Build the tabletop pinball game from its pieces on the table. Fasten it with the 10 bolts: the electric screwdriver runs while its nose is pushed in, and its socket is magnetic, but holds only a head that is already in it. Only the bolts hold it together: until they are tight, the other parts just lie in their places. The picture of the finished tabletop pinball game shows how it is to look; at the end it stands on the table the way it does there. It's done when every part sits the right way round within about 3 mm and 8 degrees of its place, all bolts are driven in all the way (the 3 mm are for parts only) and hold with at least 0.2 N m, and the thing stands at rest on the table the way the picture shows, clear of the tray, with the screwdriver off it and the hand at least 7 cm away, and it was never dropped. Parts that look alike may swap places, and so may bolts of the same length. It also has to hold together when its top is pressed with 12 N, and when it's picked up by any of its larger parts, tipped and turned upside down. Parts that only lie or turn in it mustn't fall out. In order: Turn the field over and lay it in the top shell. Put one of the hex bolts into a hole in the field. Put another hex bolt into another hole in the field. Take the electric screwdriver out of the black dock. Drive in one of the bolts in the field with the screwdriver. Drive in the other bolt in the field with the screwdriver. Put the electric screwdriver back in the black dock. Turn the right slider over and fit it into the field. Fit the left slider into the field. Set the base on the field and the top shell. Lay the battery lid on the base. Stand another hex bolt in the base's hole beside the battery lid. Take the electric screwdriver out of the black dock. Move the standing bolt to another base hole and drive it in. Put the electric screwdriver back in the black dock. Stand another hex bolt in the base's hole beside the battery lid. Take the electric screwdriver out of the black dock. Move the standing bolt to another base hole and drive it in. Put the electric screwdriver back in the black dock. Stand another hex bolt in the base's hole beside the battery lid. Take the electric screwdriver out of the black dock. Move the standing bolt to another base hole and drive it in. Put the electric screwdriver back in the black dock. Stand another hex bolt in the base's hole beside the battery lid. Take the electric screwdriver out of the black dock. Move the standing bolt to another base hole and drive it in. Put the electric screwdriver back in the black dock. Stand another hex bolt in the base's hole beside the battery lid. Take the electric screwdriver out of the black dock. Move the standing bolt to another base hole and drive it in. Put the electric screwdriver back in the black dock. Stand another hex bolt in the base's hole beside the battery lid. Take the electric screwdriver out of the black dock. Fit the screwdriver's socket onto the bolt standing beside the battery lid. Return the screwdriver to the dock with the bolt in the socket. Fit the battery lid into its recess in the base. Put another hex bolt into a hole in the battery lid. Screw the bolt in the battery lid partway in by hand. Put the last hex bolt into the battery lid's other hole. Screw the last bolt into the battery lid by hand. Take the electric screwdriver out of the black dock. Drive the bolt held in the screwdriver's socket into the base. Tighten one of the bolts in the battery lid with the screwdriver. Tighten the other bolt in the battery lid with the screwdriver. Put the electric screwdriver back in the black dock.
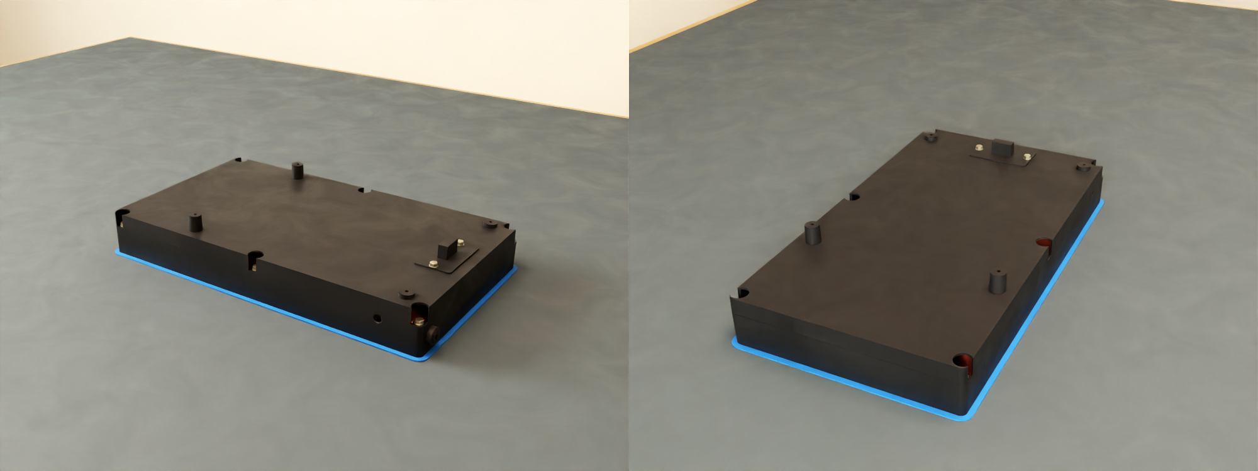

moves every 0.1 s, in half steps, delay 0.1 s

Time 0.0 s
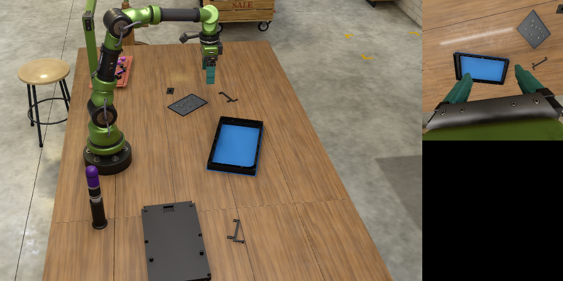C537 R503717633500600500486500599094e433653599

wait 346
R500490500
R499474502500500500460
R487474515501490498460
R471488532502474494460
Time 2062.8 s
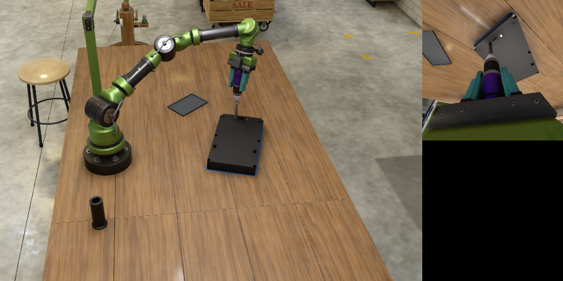C537 R530737645484596478580500440039e465693640

R500508500
hold
hold
hold
hold
R501508498
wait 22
R500506500
R500502500
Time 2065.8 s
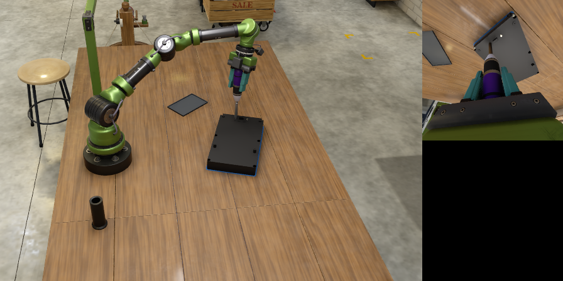C537 R530737645484596478580500440039e464693640

R500500500501500498500
R498498499
R497498501
R498500499
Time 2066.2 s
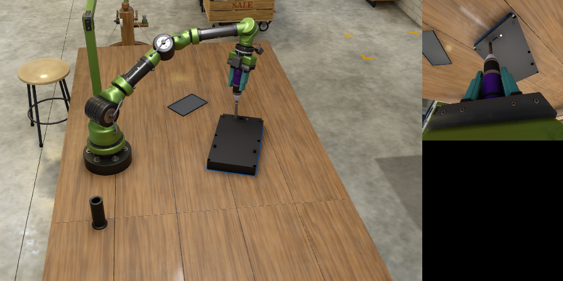C537 R529736645485596478580499440039e464693640

R499500497
hold
R503498499
R502498501
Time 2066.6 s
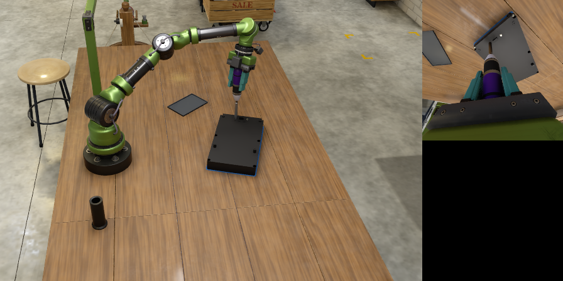C537 R529736645485597479580499440039e463692640

R502498501
R499498502
R497496501
R498496499
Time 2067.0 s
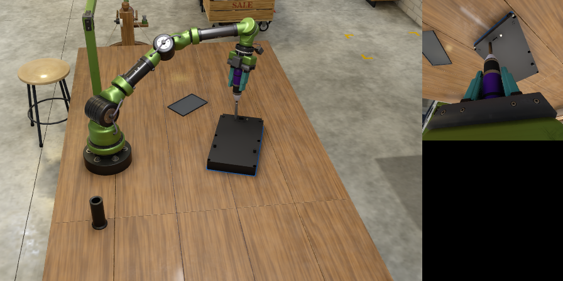C537 R529736645485596478580499440039e464693640

R499494497
R501494498
R502494501
hold
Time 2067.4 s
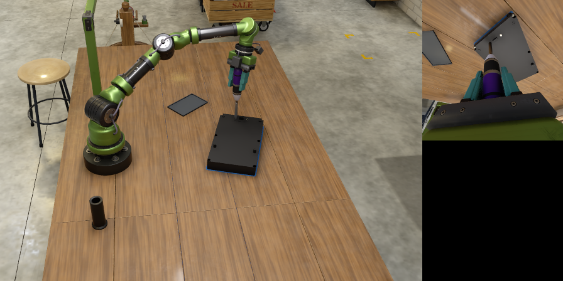C537 R529736645485596478580499440039e463692640

R499498502
hold
R497496501
R501496498
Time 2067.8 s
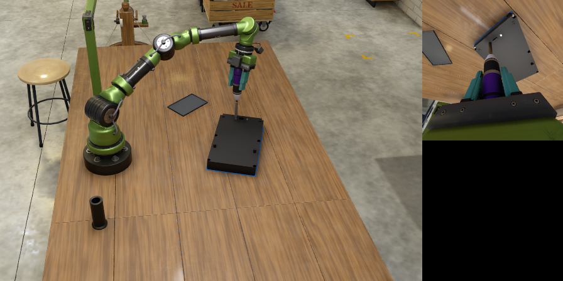C537 R529735645485596478580499440039e464692640

hold
R503498499
R501498503
R499496502
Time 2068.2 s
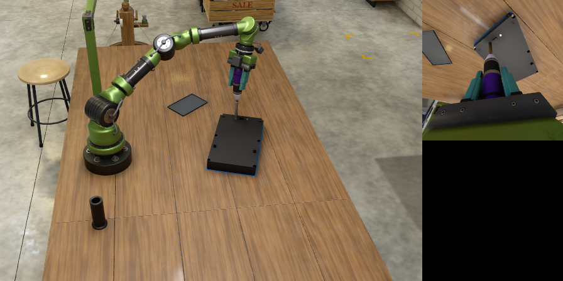C537 R530735645485596478580499440039e464692639

R498494499
R498494499
hold
hold
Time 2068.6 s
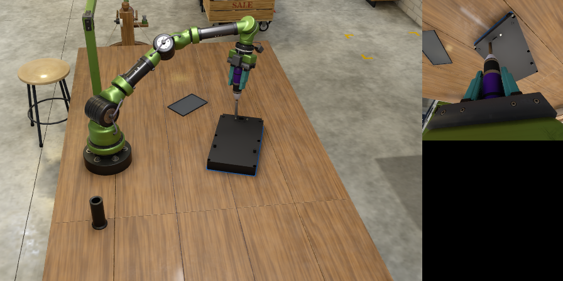C537 R529734645485596478580499440039e464692639

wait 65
R500494500
R502480501
R504472501500496500500
R511474499502484501500
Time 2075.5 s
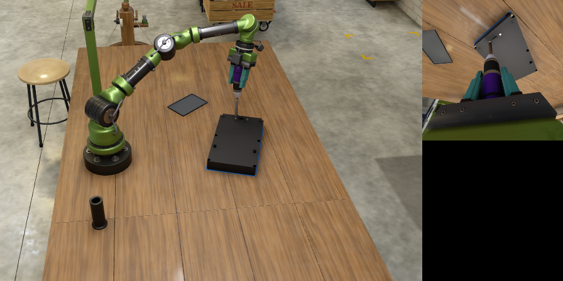C537 R530732645485596478580499441039e465692638

R518484495500470500500
R525494493500458500500
R530502493500452500500
R532506493500450500500
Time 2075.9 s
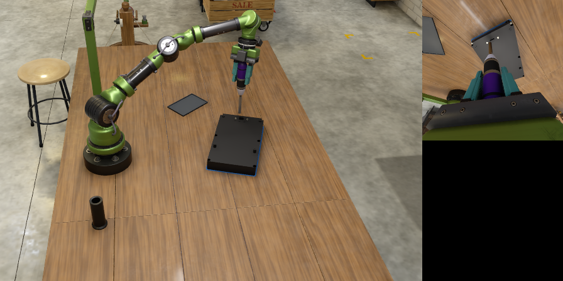C537 R534729644490596475593500463039e468692635

R531506495500452500500
R527504496500456500500
R522504497500462500500
R518504497500470500500
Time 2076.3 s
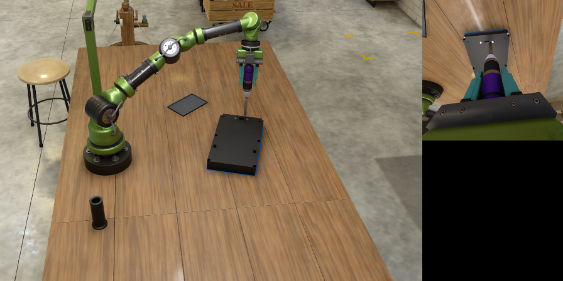C537 R540731643499596473600500497039e469693634

R513506498500478500500
R509504499500484500500
R504502499500488500500
hold
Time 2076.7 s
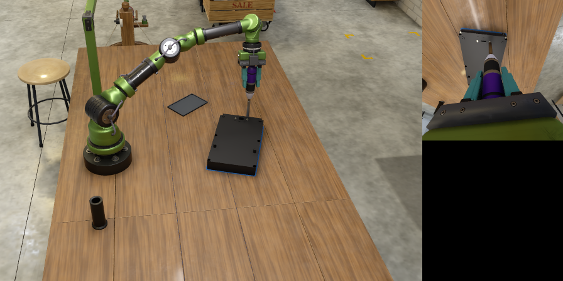C537 R543733643503596473599500513039e469693634

R500498500
hold
hold
hold
R500498500
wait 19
R498502499
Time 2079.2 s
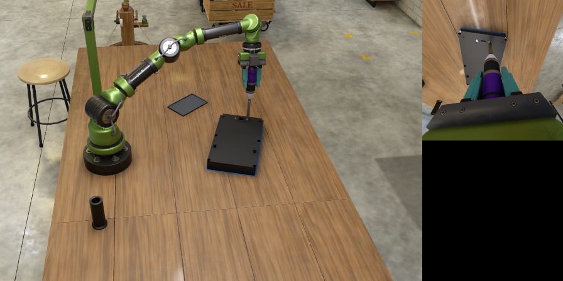C537 R543733643504596473599500514039e469692634

R497504497
R496504499
hold
R499500502
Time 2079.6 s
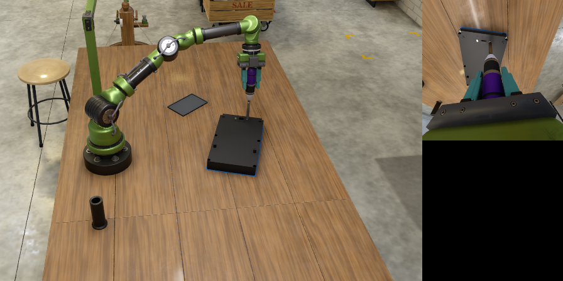C537 R543734642504596473599500514039e468691635

hold
hold
R500498500
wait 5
R500500500
R500502500
R500504500
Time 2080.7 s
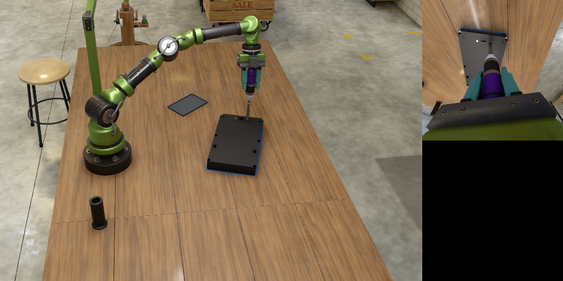C537 R543734642504596473599500514039e468692635

R502502501
hold
R499498502
hold
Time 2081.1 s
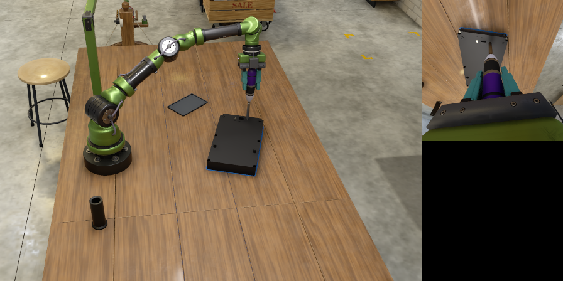C537 R543735642503596473599500514039e468692635

R497496501
R496496499
R499494497
R501494498500500500500
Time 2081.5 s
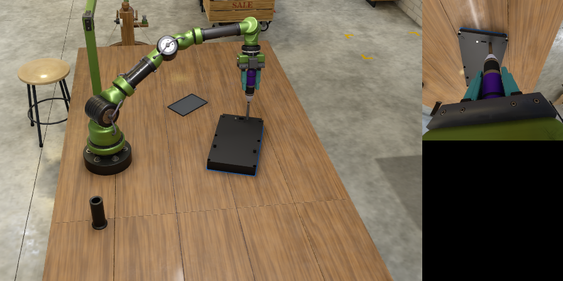C537 R543735642504596473599500514039e467691635

R503498497
R504500499
R504500501
R501500504
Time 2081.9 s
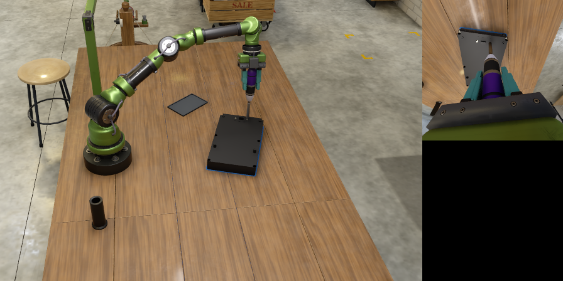C537 R543735642503596473599500514039e468692635

R499500504
R497498501
R496496499e490496511
R497496497
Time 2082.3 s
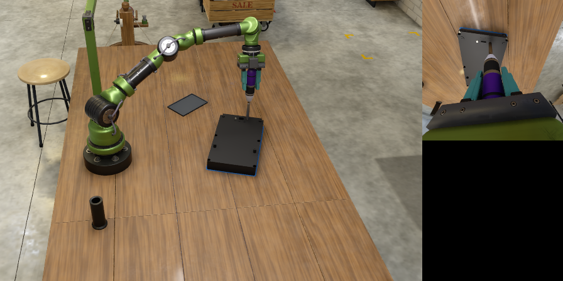C537 R543735643504596473599500514039e467692635

R499496496
R503496497
R505496497
R504496499
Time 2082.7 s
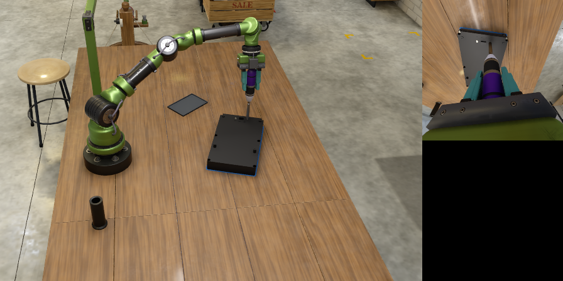C537 R543735642504596474599500514039e467692636

R503496503
R501496504
R496496505
R495496503
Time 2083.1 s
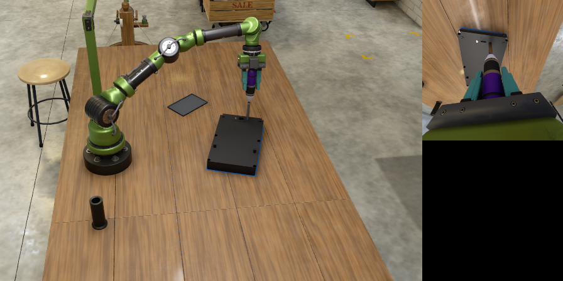C537 R543735643504596473599500514039e468693635

R494496498
R497498495
R500498494
R504496495
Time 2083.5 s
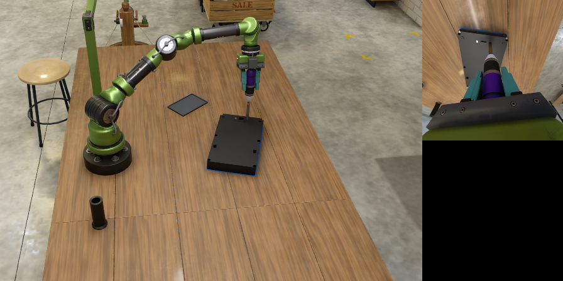C537 R543735642505596474599499514039e466691637

R504496501
R501498503
R499500504
R497504501
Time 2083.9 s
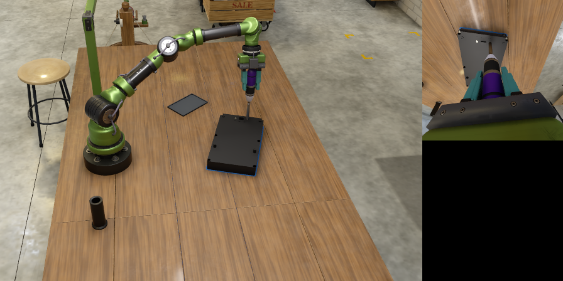C537 R543735642504596473599500514039e467692636

R500506500
hold
R502508501
hold
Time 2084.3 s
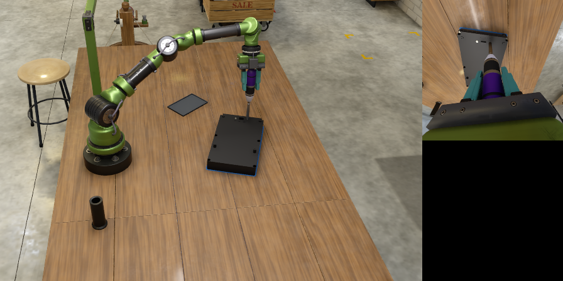C537 R543735642504596473599500514039e467692636

R499508502
R500508500
R501508498
hold
